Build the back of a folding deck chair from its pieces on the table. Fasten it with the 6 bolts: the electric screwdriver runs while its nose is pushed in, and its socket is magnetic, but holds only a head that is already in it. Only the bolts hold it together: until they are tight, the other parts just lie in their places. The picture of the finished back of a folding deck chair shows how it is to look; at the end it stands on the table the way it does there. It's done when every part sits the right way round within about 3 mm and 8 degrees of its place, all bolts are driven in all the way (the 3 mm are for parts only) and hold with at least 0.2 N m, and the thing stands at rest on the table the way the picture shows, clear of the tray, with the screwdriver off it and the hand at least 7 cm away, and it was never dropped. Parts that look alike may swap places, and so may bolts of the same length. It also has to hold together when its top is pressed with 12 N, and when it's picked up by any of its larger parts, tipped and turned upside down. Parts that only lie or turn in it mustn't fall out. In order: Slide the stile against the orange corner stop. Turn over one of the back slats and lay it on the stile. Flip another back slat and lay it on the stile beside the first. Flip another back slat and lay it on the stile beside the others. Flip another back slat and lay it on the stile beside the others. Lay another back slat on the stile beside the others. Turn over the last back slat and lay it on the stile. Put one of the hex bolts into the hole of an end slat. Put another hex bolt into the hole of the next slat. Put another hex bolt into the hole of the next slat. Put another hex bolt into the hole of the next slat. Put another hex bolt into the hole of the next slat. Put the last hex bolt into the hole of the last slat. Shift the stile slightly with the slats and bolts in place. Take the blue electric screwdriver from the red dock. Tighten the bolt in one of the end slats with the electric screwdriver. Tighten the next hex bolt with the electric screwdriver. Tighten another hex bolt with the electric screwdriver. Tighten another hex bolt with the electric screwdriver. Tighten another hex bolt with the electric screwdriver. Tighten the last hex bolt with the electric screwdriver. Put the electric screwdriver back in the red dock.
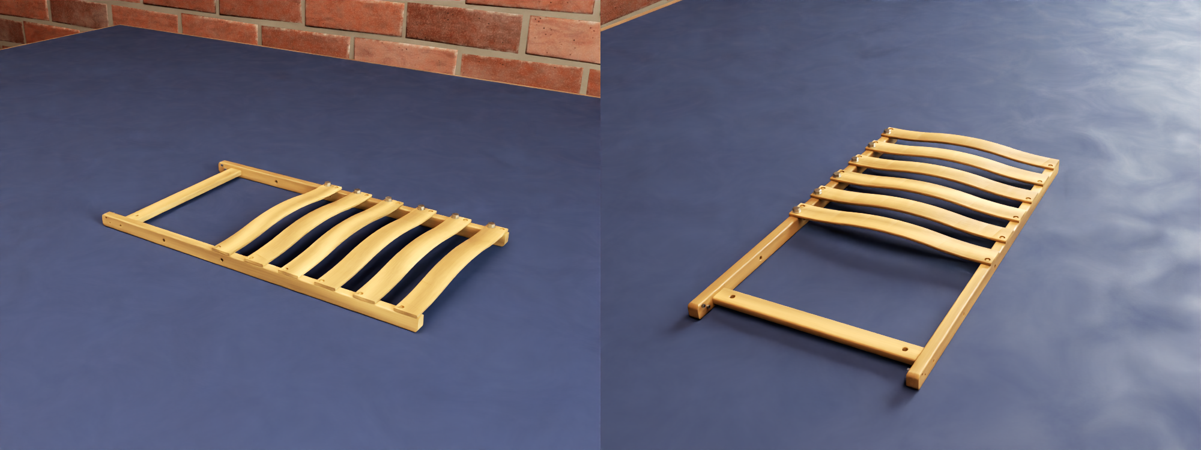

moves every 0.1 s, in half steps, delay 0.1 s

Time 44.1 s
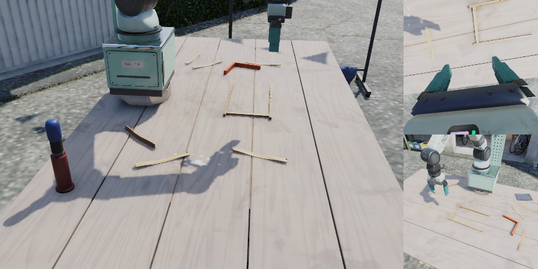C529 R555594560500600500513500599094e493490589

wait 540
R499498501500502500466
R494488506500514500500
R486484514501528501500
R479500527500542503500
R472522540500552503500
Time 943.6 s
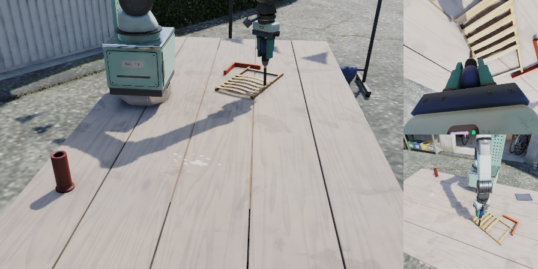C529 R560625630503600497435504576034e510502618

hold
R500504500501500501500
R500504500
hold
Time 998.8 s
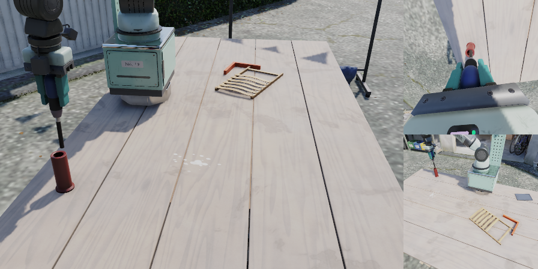C529 R411601468498600503598502481034e444512535

R499576496
R499572501
R500566503
R503562503
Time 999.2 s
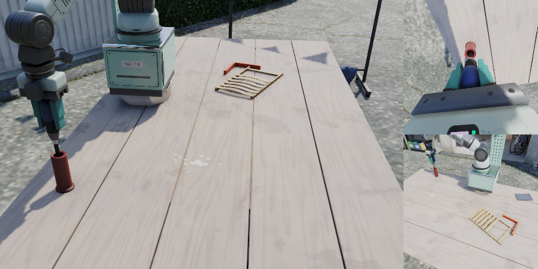C529 R409616466501600503597500477034e441520529

R501546501
R499528501
R499514501
hold
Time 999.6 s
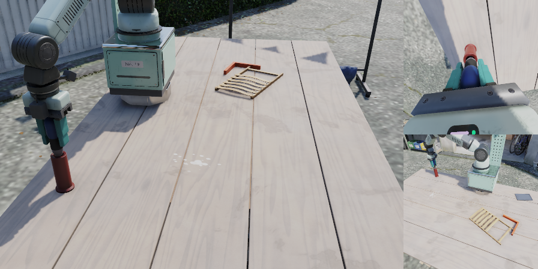C529 R410626466501600503597500477034e440525527

hold
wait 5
R500500500
R500506500
R501510499
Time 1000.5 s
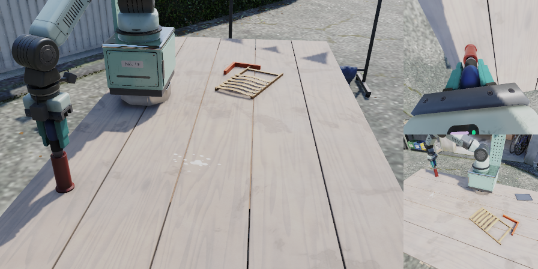C529 R409627466501600503597500477034e440526527

R501512499
R500498500500500500500
R501496499
hold
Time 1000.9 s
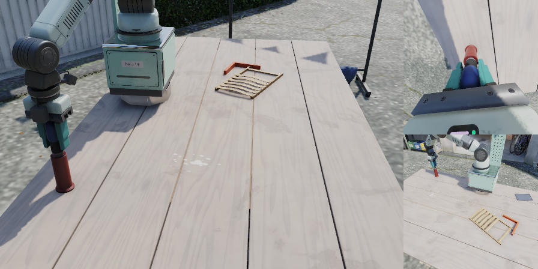C529 R409628467501600503597500477034e440526526

hold
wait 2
R500502497497500500518
hold
hold
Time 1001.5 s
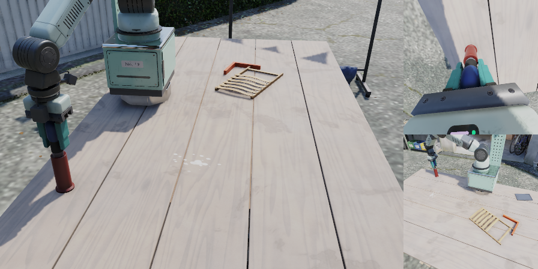C529 R409628467501600503597500477034e440526526

hold
hold
hold
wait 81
R500496500
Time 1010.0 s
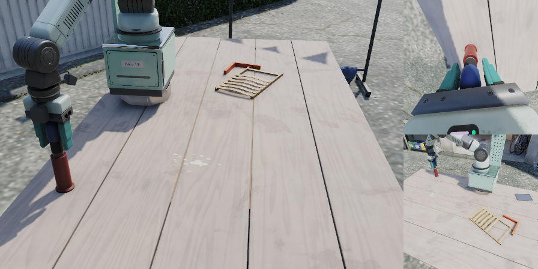C529 R409628466501600502597500477052e440526526

R499480499
R497460500
R499448501
R500448503
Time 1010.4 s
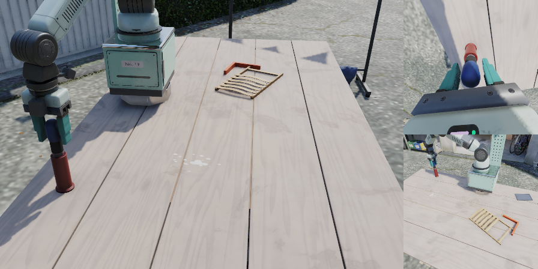C529 R409623466501600502597500477052e440524527

R499450501
R497448500
R501446499
R504448501501498501500
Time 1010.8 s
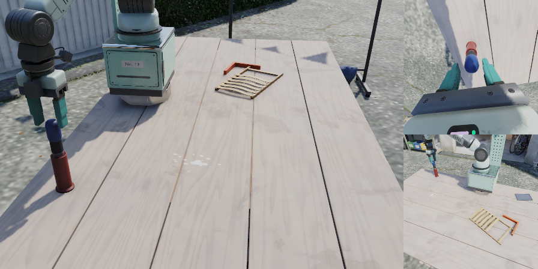C529 R409612466501600502597500477052e441518531

R517456517501490507500
R531470539504482513518
R553482563506476514500
R567494577507478513500
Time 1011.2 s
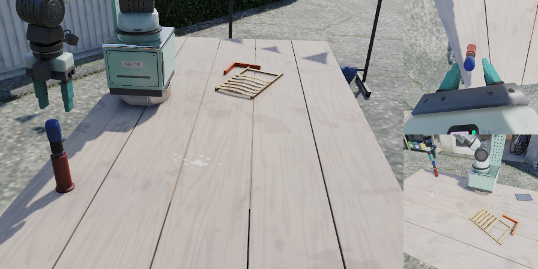C529 R414604472494600504599506486057e446511535

R572502583506480511500
R571506585506480508500
R567510586506480508500
R567512589506482508500
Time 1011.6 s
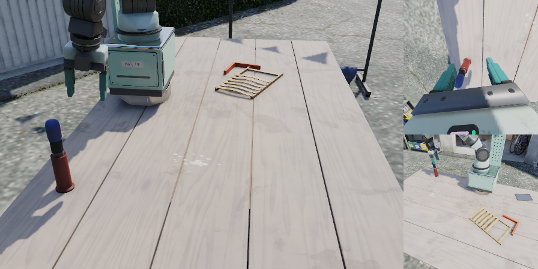C529 R428604489486599506599514502070e458500546

R570514592506484506500
R573512592507484504500
R574512590506484503500
R573512589504484504500
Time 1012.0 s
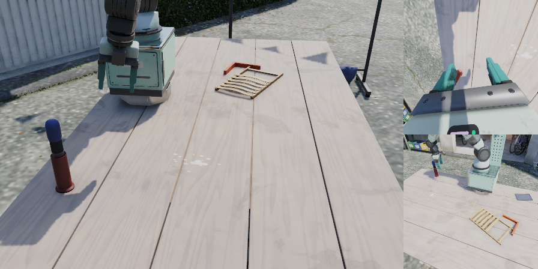C529 R443607508481598508597518514070e467492558

R573512589506486503500
R574514590504486501500
R574516593504484501500
R573516592504484501500
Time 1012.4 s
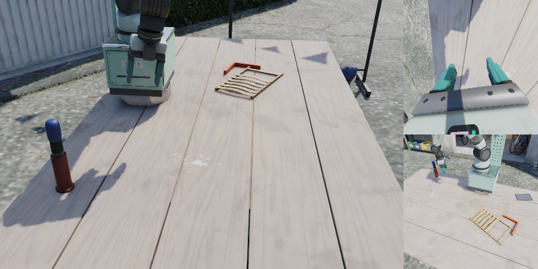C529 R458610527478597508595519525070e474488570

R570516589506486500500
R568516587504486499500
R567518592504486499500
R564518594504486499500
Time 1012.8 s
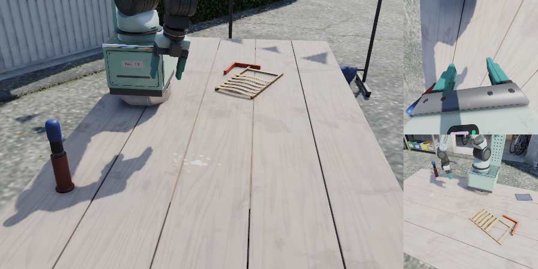C529 R473613546477597508591519536070e479486580

R563520590504486499500
R567518589503486497500
R567516589504486496500
R567516592504484496500
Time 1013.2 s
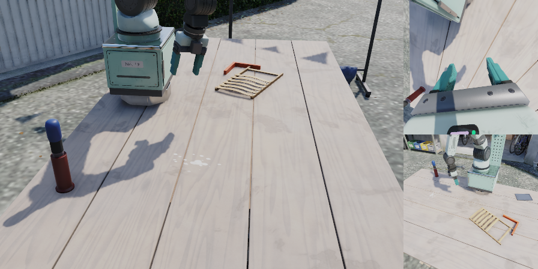C529 R486617566477597507587517546070e485485589

R564518589504486496500
R565520590503486494500
R563522590503486494500
R563524590503484494500
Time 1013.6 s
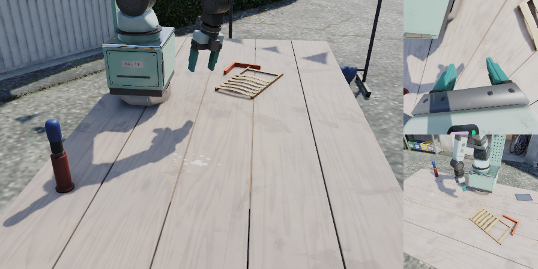C529 R500621585479598507582514555070e491487598

R560520587501484493500
R560518590501484493500
R561520589503484492500
R561524592503484492500
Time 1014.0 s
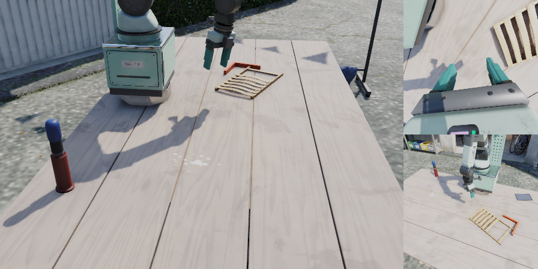C529 R512626604482598505575510565070e497490609

R565526593500484492500
R568528596499484490500
R565530596500482489500
R563532596500480489500
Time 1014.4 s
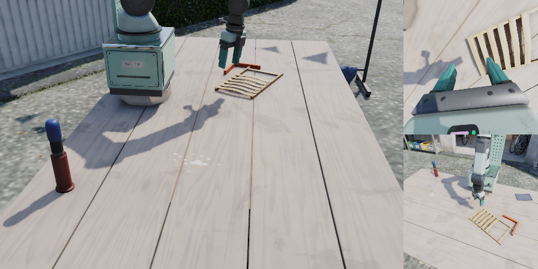C529 R526631624488599503568506573070e503496621

R556534586499480487500
R544534569497482486500
R528530545499486487500
R517526525499488490500
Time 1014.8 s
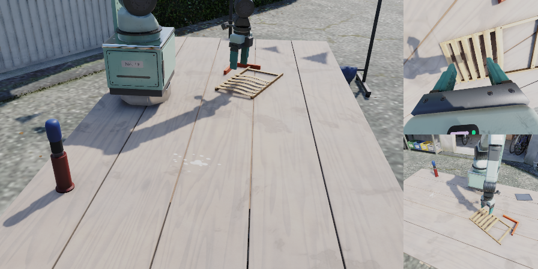C529 R536638640496600501557502582070e507504635

R509516511
hold
hold
hold
hold
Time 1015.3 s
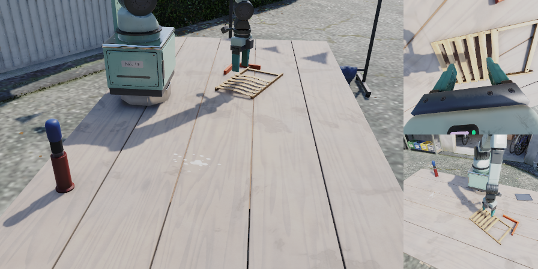C529 R538641643500600500554500584070e509506638

hold
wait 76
R496500499500498500460
R479498490500498500460
R457498478500500500460
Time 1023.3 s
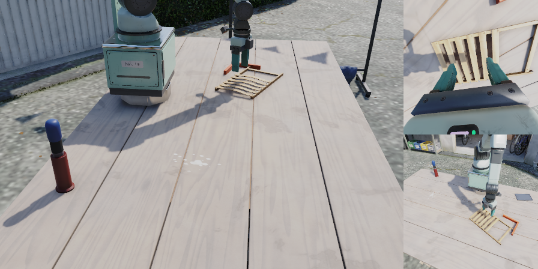C529 R537641642500600500553500585062e509506638

R433512465500500500460
R416528459500500500460
R415536458
R431536465
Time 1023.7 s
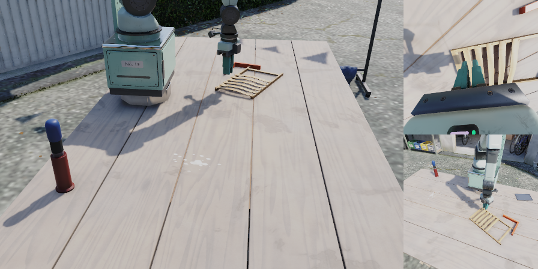C529 R522645635500600500553500585005e509505633

R453536479
R475532492
R490522499
hold
